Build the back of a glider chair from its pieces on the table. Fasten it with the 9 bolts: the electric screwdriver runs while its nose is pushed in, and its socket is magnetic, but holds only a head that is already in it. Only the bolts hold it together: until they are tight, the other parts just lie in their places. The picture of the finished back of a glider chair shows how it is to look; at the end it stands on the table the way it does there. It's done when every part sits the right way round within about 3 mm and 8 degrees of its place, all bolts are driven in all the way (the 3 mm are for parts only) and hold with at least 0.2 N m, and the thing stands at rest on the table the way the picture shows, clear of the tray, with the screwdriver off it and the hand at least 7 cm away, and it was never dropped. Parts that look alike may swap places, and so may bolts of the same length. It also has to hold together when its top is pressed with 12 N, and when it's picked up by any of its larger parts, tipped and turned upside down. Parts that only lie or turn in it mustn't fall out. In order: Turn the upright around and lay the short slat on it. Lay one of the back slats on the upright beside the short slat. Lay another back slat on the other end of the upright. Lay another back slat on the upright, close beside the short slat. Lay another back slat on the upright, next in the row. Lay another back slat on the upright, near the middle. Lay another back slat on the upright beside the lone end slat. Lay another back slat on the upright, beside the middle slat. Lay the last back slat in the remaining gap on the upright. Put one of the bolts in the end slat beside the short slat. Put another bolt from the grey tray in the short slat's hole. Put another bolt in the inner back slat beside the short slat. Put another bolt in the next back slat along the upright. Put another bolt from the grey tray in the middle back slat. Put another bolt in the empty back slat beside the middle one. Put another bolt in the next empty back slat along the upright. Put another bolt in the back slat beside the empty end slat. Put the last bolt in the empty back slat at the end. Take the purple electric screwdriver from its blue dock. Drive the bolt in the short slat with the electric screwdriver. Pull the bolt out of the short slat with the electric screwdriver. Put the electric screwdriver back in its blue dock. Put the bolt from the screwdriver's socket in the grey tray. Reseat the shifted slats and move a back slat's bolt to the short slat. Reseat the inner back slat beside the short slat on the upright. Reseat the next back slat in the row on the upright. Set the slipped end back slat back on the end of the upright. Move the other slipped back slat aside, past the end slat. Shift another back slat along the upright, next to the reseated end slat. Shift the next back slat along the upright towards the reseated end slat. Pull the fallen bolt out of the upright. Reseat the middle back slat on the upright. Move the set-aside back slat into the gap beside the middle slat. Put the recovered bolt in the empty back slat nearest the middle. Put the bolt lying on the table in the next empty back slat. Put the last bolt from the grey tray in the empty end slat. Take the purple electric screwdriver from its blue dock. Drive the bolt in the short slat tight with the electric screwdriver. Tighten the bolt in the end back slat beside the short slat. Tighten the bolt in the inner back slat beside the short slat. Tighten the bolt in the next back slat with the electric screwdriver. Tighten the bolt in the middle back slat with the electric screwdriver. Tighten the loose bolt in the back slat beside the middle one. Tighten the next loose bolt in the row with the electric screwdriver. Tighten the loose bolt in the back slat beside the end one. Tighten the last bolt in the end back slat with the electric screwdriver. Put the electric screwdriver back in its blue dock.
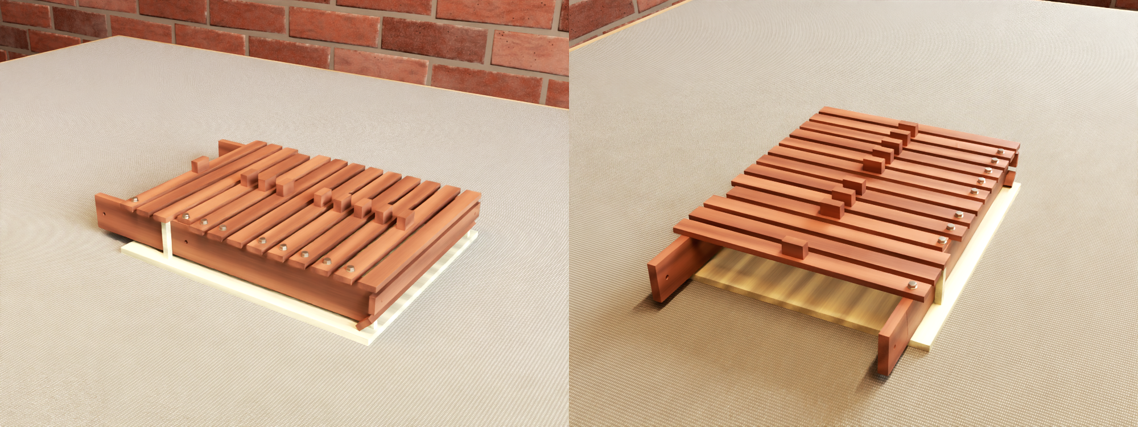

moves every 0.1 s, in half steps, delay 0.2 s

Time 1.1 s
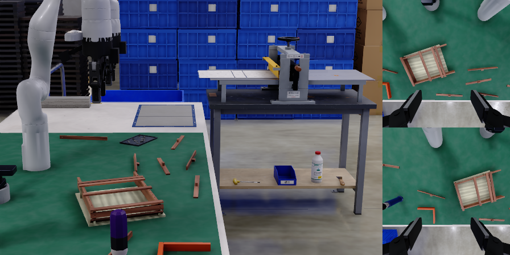C514 R441573617498600499499501600085e376495571 L436577705500600498499502600086e379492760

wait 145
R500500502 L500498500
R500500518500498500500 L502484502
R501498538500496500500 L503466506500498500500
R503498564500494500500 L508462515500488500500
R504498584500494500460 L513468524500476500500
R505498596500492500460e573512528 L524480539500462500500
R508500598500492500460 L529488550500452500500
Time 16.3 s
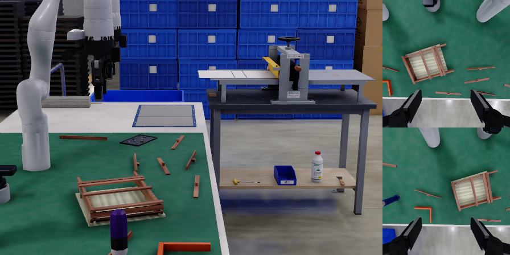C514 R441572625498600499496501600085e381495574 L437572707500600498495502600086e378492760

R507514596500490498460 L535496560500448500500
R503532593500490498479 L535496562500448500460
R503558580502490500500 L537498563500448500460
R505578564502490500500 L539500563500446500460
R502594546502492498500 L537502562500446502500
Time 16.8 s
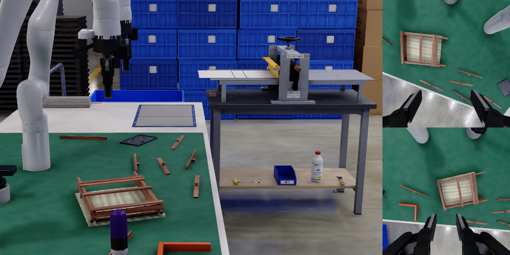C514 R442575650498600498488502599038e401499584 L444568720501600498454502589086e377492762

R499602535502492498500 L537500562500446500468
R498604527502490500500 L539504561500448500500
R499604522502490500500 L539510559500448500500
R501604520502490498500 L537522560500446500500
R500606518502490498500e555538517 L534530556502446498500
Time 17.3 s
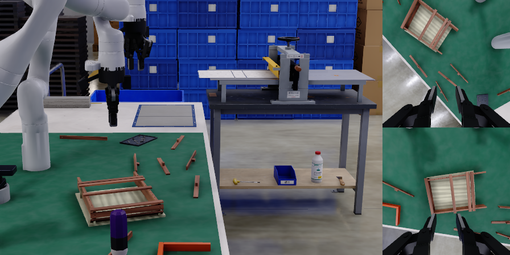C514 R443597662498600497482502598038e416506591 L453568736502600498420502560036e380492763

R500602518502490500500 L529544550502448500500
R502598518502492500500 L524552539500448500500
R502586516502492500500 L521556533500446500500
R501572510502492500500 L516562528500446500500
R501552506 L513566520500448498500
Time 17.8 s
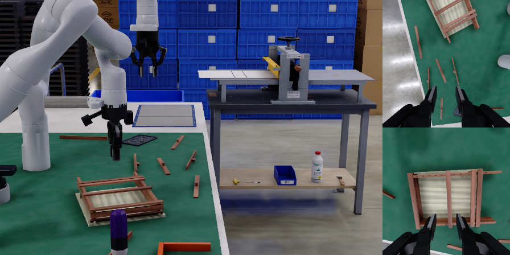C514 R443625668498600497473502596038e430516599 L462577750502600499401502514036e386494765

R501538504 L510568517502448498500
R501522504502498498500 L510570513502448498500
R502512502 L508570513500448498500
L508568513500446498500
R500500500 L508568511500446500500
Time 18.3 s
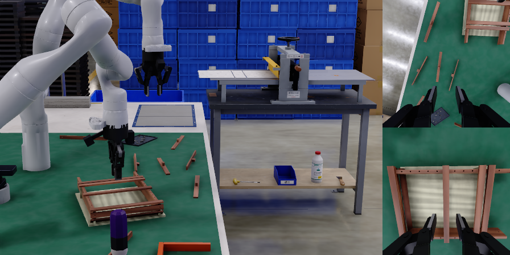C514 R443641671498600498469502595038e436522603 L466596757501600501409501460036e392495764

L510568511500448500500
L512568512500448498500
L510572515500448498500
L508570517502448498500
L508570515502446498500
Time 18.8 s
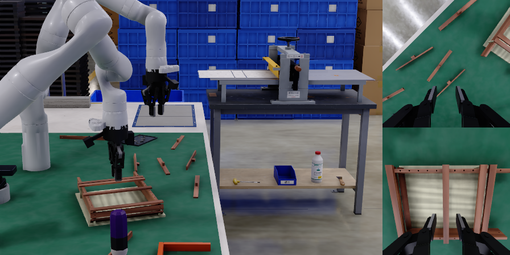C514 R443641671499600498468501595038e436522603 L469613760501600501436501424036e400499762

L508572513500446500500
L506572513500448500500
L506572511500448498500
L506568511500450498500
L506562513500454500500
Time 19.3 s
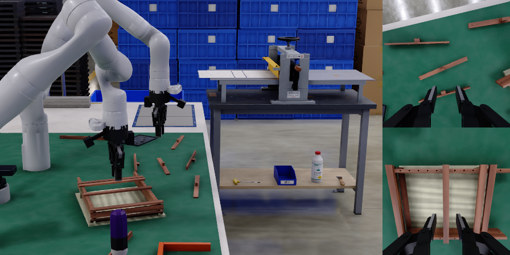C514 R444641671499600498468501595038e436522603 L471632764500600502481502402036e412504759

L503548510500466500500
L501532504500480498500
L502516502502492498500
L502508500
L500506500500500500500
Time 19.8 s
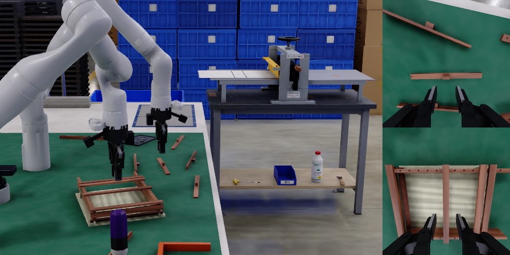C514 R444641671499600498468501595038e436522603 L472649766500600501521501402036e421511757

L500502500
hold
hold
hold
hold
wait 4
